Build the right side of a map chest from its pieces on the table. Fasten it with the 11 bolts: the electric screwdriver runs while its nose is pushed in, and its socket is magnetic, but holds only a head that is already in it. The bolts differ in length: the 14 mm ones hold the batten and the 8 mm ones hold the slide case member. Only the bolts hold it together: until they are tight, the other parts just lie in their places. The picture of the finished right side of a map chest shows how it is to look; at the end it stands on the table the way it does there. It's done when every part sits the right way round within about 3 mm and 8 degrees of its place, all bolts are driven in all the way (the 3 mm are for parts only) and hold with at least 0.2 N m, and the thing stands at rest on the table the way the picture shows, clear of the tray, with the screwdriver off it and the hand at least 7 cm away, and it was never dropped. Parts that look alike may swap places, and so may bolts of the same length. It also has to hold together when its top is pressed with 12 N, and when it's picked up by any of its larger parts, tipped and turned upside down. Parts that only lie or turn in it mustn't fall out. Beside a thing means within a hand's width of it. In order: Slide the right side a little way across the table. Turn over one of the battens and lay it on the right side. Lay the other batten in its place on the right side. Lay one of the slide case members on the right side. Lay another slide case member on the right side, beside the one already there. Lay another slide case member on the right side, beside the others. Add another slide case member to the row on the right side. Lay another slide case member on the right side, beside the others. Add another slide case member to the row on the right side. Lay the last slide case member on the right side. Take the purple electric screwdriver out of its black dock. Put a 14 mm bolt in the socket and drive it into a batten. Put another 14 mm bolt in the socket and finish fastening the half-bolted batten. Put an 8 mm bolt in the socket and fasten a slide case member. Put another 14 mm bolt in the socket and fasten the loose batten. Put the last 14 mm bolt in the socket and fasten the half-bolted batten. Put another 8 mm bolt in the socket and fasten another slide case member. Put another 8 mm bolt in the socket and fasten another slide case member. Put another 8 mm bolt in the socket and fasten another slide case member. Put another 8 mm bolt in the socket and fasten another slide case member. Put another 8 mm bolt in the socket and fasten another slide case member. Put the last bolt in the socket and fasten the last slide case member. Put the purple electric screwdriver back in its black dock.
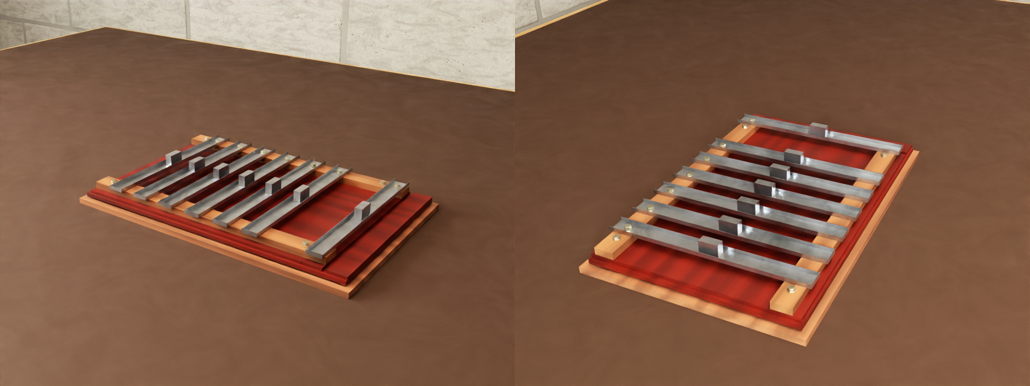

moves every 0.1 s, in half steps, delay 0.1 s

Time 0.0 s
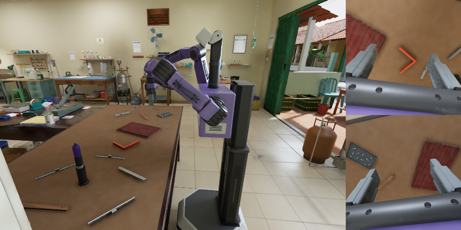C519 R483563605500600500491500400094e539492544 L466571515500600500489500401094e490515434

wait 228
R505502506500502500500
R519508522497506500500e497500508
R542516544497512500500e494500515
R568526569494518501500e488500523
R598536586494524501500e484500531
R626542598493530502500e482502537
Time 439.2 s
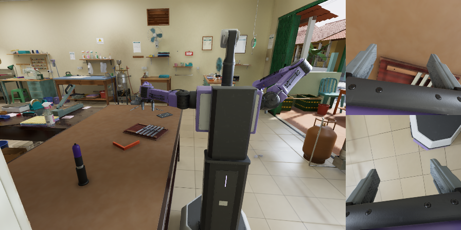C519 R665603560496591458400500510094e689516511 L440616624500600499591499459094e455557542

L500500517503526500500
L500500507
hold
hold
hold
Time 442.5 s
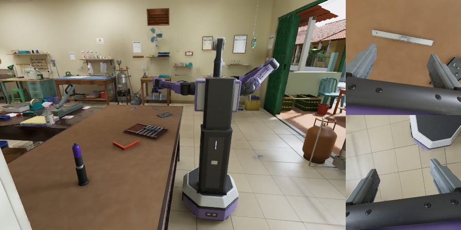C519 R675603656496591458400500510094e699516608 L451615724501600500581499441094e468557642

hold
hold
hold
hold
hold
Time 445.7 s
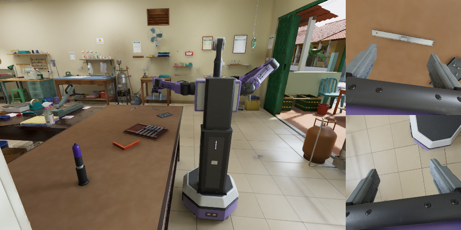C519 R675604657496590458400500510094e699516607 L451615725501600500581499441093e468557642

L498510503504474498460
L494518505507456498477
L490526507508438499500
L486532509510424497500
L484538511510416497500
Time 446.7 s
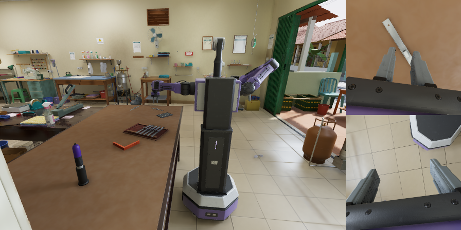C519 R675604657496591458400500510094e699516607 L446627728496599511596501529030e466562641

L480546507511414506500
L482550507510424507500
L485550506508438506500
L488546503505456504500
L492538501503472502500
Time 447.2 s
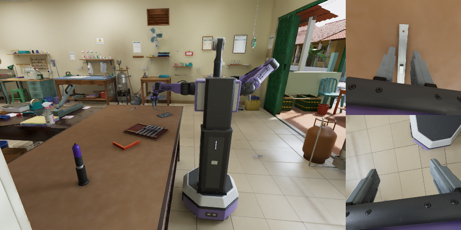C519 R675604657496591458400500510094e699516607 L442638729485598513565500576030e467565642

L497528500
L498518499
L500508500
hold
hold
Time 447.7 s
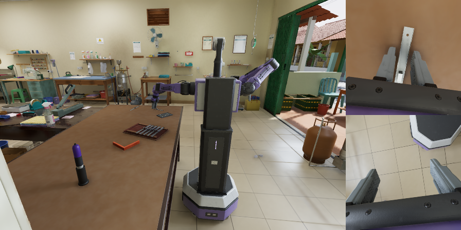C519 R675604657496591458400500510094e699516607 L441643729483598512559500581030e469568643

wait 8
L501502498
L503506500
L503510500
L502510501
L502508501
L500508500
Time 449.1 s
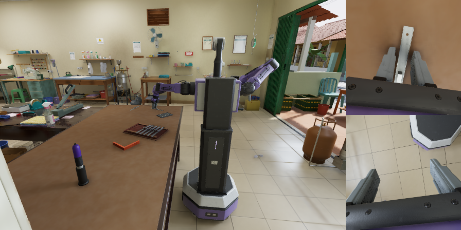C519 R675604657496591458400500510094e699516607 L442644729483598512559500581030e469568644

hold
L500500500
hold
hold
hold
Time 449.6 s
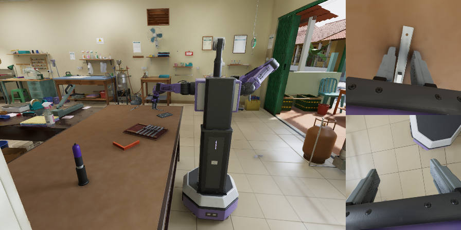C519 R675604657496591458400500510094e699516607 L442644729483598512559500581030e469568644

hold
hold
L500500500500500500470
L500498500
hold
hold
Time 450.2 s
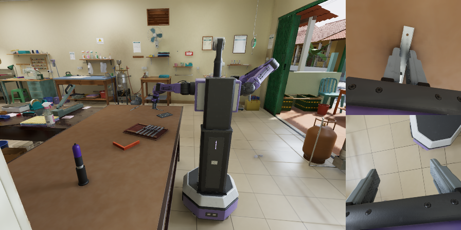C519 R675604657496590458400500510094e699516607 L442644729483598512559500581016e469568644

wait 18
L500494500
L500486500
L500470500
L501454498500498500500
L501446486500492500500
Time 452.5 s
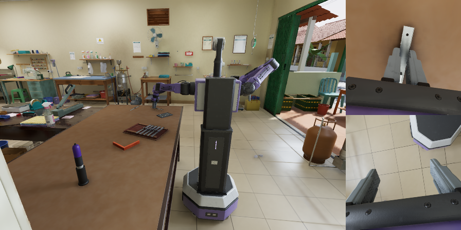C519 R675604657496590458400500510094e699516607 L442641729483598512559500581016e469568644

L498446466500480500500
L492456434500464500500
L486470402498448499500
L481484376498434499500
L479494362498426499500
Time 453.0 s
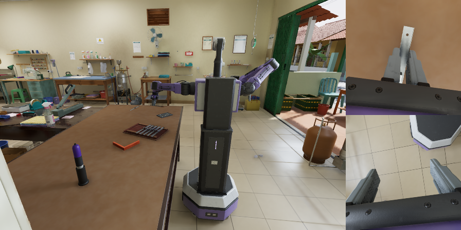C519 R675604657496590458400500510094e699516608 L441632718480598509540500592016e461562634

L480496357498422499500
L481494356498422499500
L484494355498420499500
L486494356498420499500
L486496356498420499500
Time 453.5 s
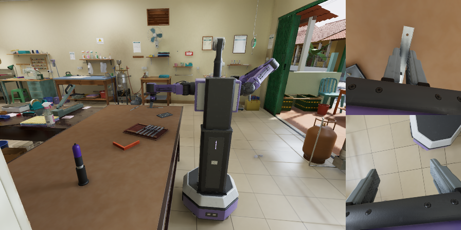C519 R675604657496590458400500510094e699516608 L437630688479598498485499599016e453563609

L487496358498420499500e499504392
Re500500500 L489500356497420498500
L489502356497420498500e512500391
L488506360497424498500
L487498368497428500500
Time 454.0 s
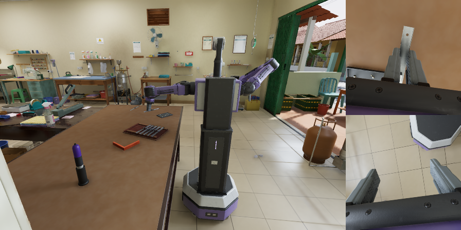C519 R675604657496590458400500510094e699516608 L435630658484598487433499574016e453565586

L489498389497440500500
L493498417497456500500
L495500451498472499500
L498500476
L499500492
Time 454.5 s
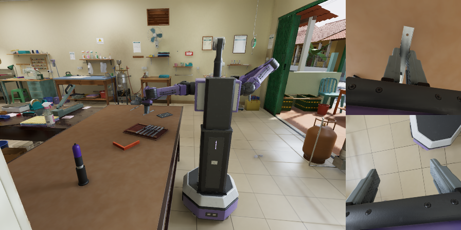C519 R675603656496591458400500510094e699516608 L433630639490598481411500546016e457566569

hold
hold
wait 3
B498500500
B490500500
B479500500
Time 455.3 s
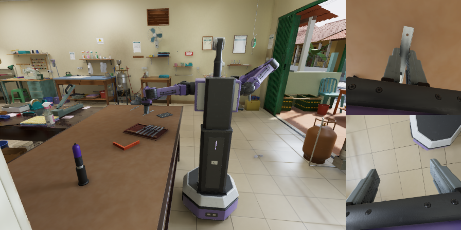C519 R675604656496590458400500510094e699516607 L433630638491598481411500545016e457566568

B466500500
B455500501
L498498493 B445500501
R500498497 B438500501
B433500501
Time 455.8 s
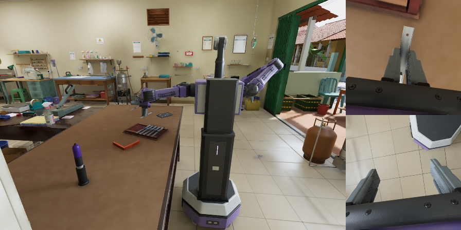C519 R673604636496590457400500510094e697516590 L431630618491598481411500545016e456566551

B429500501
B428500501
B430500501
B435500501
B441500501
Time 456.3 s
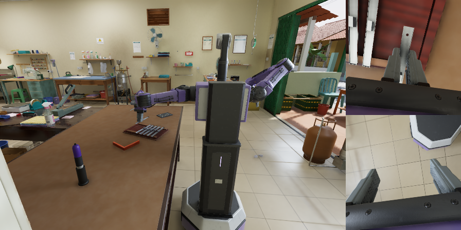C519 R669603601496591458400500509094e693516556 L427630582491598481411500545016e452566515

B449500501
B459500500
L502500504 B470500500
B483500500
hold
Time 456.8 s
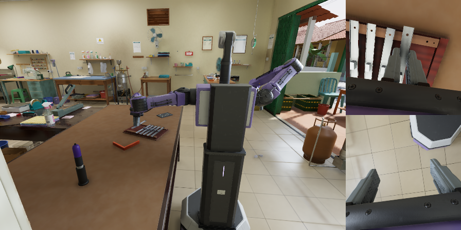C519 R667603579496591458400500509094e691516532 L425629560491598481411500545016e450566491

hold
hold
hold
hold
hold
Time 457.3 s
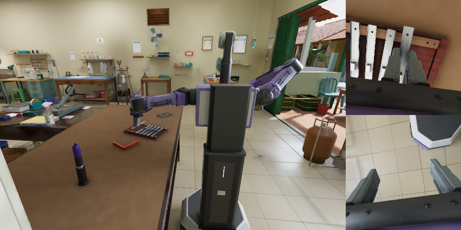C519 R666603580496590458400500509094e691516531 L425630560491598481411500545016e450566490

hold
hold
hold
hold
hold
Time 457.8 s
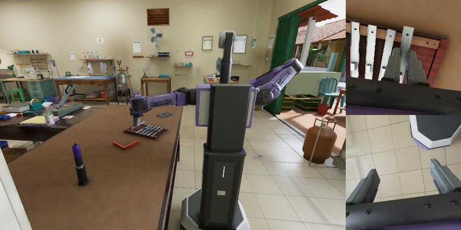C519 R667603580496590458400500509094e691516531 L425630560491598481411500545016e450566490

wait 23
L500500500
L502508504
L504518508
L508530513
L506538515
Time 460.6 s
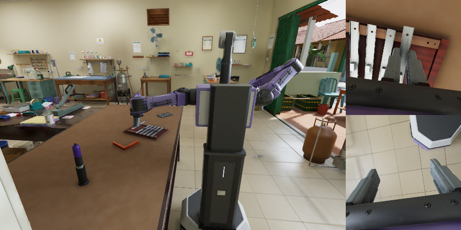C519 R667603579496591458400500509094e691516531 L425631560491598481411500545016e449566491

L506538512
L502532507
L502520501
L501512498
hold
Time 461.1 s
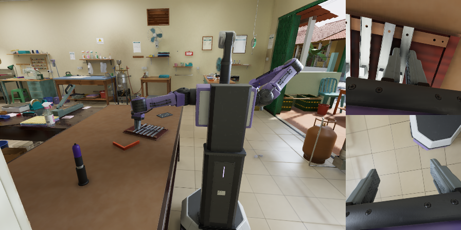C519 R666603580496591458400500509094e691516531 L426638563491598481411501545016e449568493

L500502500
hold
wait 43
L500500500499500502515
L500500500500500500504
hold
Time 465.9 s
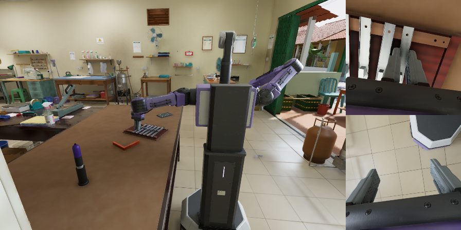C519 R667603580496591458400500509094e691516531 L426639562491598481411500545016e449568493

hold
hold
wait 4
L501496498
L503492500
L503482500
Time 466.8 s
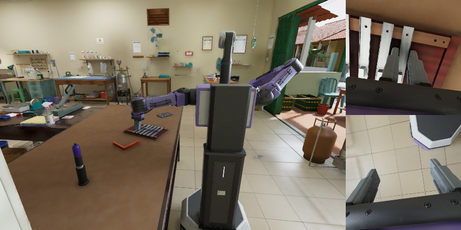C519 R666603580496590458400500509094e691516531 L426638562491598481411500545020e449568493

L502472501
L506458499
L515448496
L528448493
L539458492503502500500
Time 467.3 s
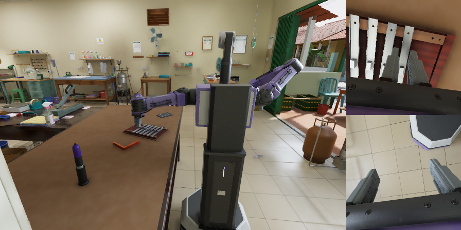C519 R666603580496590458400500509094e691516531 L428631562491598481411500545020e449567492

L540472493
L536486495
L525494497
hold
hold
